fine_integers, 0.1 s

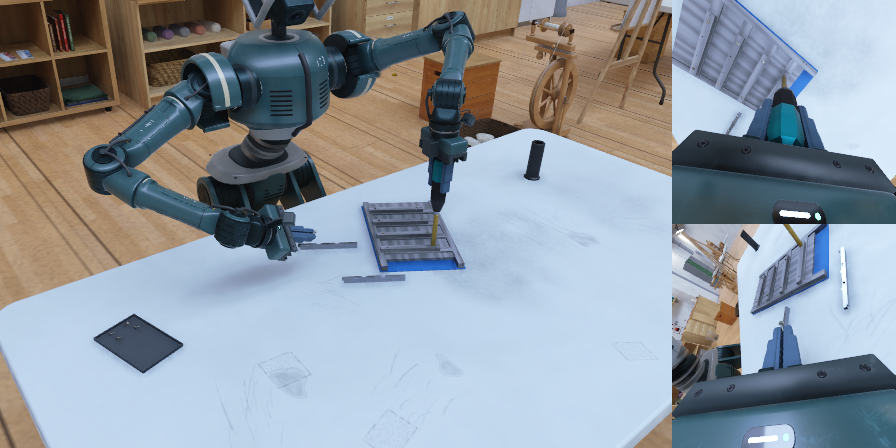R 400 -178 857, -4 91 -41, 82 -20 -53, 2. L 517 101 951, 1 1 -100, 99 -16 1, 33. Base. Camera 1356 -873 1575, -67 54 -50, 62 79 3
40016,-17768,85661,-17934,-9703,-5824,185,51696,10111,95107,23924,20353,232,3344,0,0,0

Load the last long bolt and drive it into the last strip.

39726,-15250,85641,-16675,-10757,-7077,0,51698,10118,94747,23874,20355,119,32,-7,6,0
